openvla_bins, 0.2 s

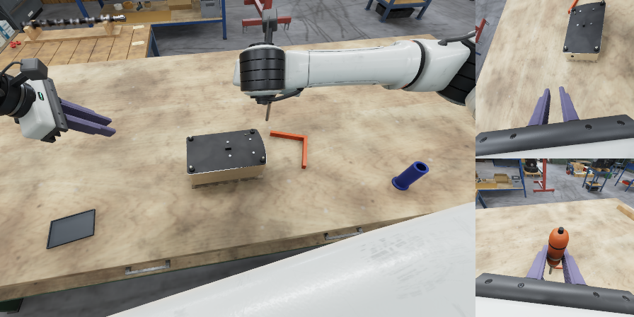R 90 -193 546, 22 -27 94, 96 23 -16, 32. L -327 -80 533, 31 13 94, 47 84 -27, 22. Base. Head -16 55. Camera 1356, 0 -58 -82

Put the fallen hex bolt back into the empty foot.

161 131 122 127 123 121 0 128 128 128 128 128 128 44 128 128 128 128 128
